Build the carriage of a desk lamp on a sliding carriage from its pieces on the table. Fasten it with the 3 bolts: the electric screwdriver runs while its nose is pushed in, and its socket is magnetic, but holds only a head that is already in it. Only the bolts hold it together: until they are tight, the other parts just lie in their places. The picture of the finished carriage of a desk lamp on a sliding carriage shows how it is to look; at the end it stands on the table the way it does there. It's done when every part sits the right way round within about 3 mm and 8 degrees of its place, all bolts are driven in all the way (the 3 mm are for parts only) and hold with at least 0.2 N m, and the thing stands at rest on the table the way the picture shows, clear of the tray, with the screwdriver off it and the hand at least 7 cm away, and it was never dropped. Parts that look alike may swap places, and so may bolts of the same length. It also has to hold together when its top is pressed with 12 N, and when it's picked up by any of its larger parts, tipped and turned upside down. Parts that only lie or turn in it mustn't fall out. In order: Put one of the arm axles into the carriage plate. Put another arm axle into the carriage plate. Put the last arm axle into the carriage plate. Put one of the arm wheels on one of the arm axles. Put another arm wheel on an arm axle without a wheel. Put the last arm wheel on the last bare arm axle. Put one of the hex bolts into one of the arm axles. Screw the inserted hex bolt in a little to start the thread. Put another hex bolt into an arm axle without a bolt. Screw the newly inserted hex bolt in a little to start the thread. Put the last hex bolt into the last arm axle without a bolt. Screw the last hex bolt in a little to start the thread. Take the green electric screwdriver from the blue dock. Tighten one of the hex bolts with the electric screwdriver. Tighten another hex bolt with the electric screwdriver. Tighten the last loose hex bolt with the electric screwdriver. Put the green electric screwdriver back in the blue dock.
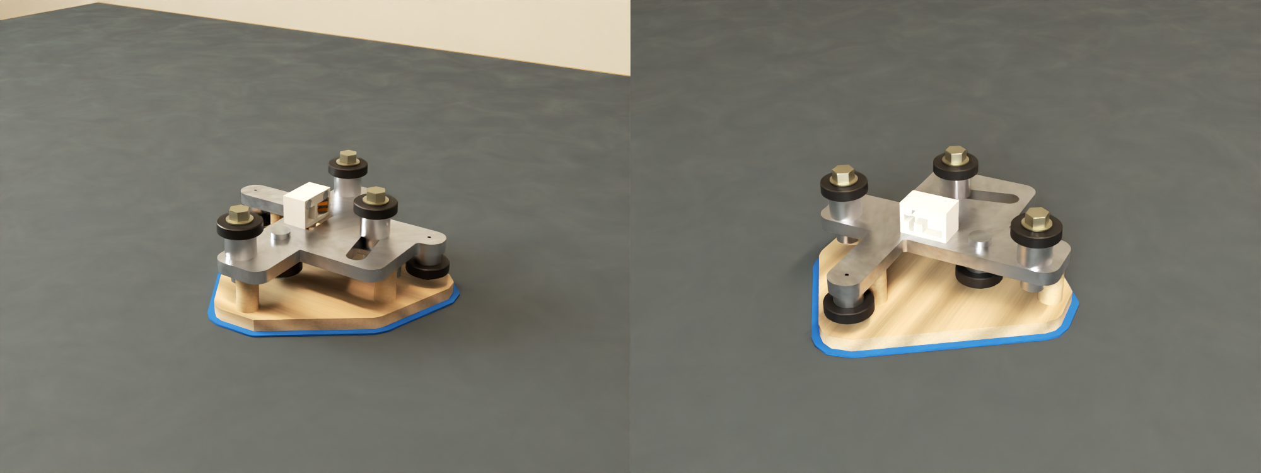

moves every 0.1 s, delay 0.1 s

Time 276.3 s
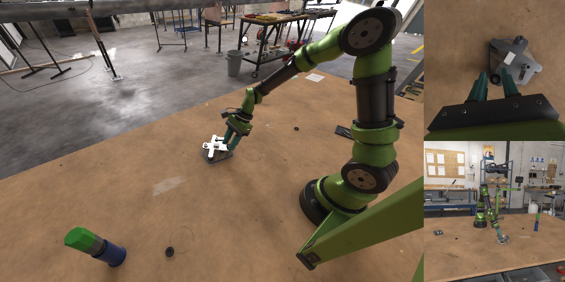C544 R519620369465591477445500583033e577513343

R500483500
R500486500
hold
hold
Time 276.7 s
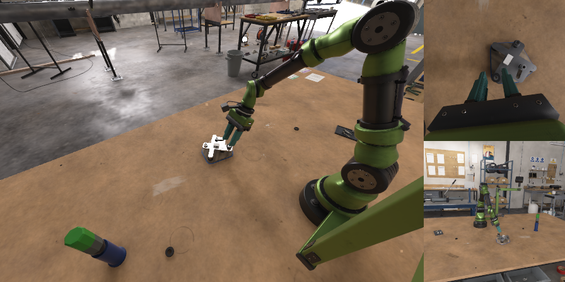C544 R519613369465591477445500584033e579511339

R500500500
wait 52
R504498502500502500500
R512495506500504500500
R524495512500508500509
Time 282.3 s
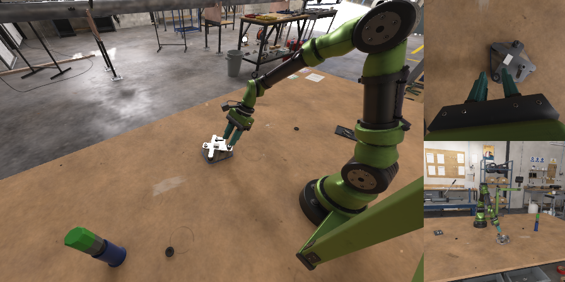C544 R519613370465591477446500584033e579510339

R537499518500512500500
R546504522500515500500
R549507524500516500500
R549508524500516500500
